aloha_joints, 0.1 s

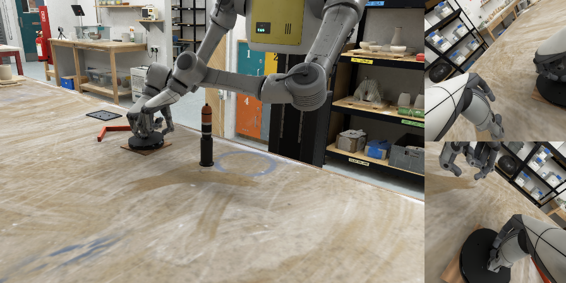R joints 7 30 -29 114 10 -76 36, 544 -250 35, -6 -2 -100, 100 6 -6, 0, tips 18 39 122, 19 59 124, 7 49 68, -11 46 60. L joints 48 17 -68 96 19 -73 59, 612 -89 101, 0 0 -100, -91 42 0, 19, tips 16 -26 122, 17 -75 123, 7 -47 80, -11 -43 72. Torso joints 782. Base. Camera 1236 718 457, -69 -63 -35, -68 73 1
[0.838, 0.295, -1.178, 1.671, 0.331, -1.274, 1.025, 0.18, 0.016, -0.026, 0.122, 0.017, -0.075, 0.123, 0.007, -0.047, 0.080, -0.011, -0.043, 0.072, 0.127, 0.516, -0.509, 1.995, 0.170, -1.329, 0.628, 0.00, 0.018, 0.039, 0.122, 0.019, 0.059, 0.124, 0.007, 0.049, 0.068, -0.011, 0.046, 0.060, 0.782, 0.000, 0.000, 0.000]

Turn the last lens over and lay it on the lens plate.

[0.838, 0.295, -1.178, 1.671, 0.331, -1.274, 1.025, 0.18, 0.016, -0.026, 0.122, 0.018, -0.075, 0.123, 0.007, -0.047, 0.080, -0.011, -0.043, 0.072, 0.127, 0.517, -0.508, 1.995, 0.170, -1.330, 0.628, 0.00, 0.016, 0.044, 0.120, 0.020, 0.053, 0.121, 0.007, 0.048, 0.068, -0.011, 0.046, 0.061, 0.782, 0.000, 0.000, 0.000]
